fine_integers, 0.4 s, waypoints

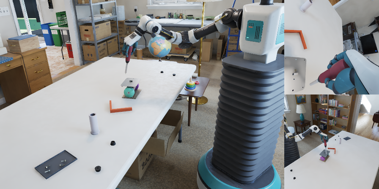R 502 -578 287, 2 -38 -93, 100 5 0, 23, tips 15 30 123, 23 68 126, 5 69 124, -10 43 56, -22 42 51. Base. Camera 1282 652 682, -52 -74 -43, -81 59 -4
50208,-57769,28687,19536,20519,-3839,2299,1536,3022,12317,2325,6791,12569,548,6851,12386,-1025,4313,5619,-2175,4176,5110,0,0,0

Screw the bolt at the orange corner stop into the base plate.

49233,-58124,29904,24161,17081,-1960,886,1594,4642,11814,2270,6116,12389,546,5750,11981,-1038,4340,5600,-2109,4093,5142,-44,-31,-1
